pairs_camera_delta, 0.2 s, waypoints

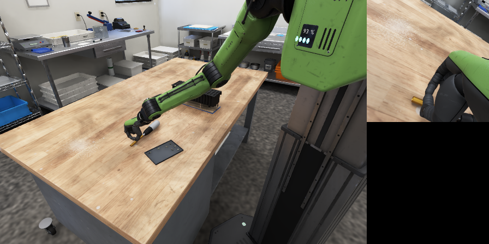R -234 82 941, -9 86 50, -81 -36 46, 0, tips 18 38 106, 19 51 108, 6 45 64, -10 42 57. Base. Camera 606, 0 -84 -54

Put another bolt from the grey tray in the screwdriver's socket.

position x=+0 y=+3 z=+3 rotation rx=+0.1 ry=+0.0 rz=+0.1 thumb thumb_x=+0 thumb_y=+3 thumb_z=-1 index index_x=+1 index_y=-5 index_z=-3 middle middle_x=+0 middle_y=+0 middle_z=+0 ring ring_x=+0 ring_y=+0 ring_z=+0
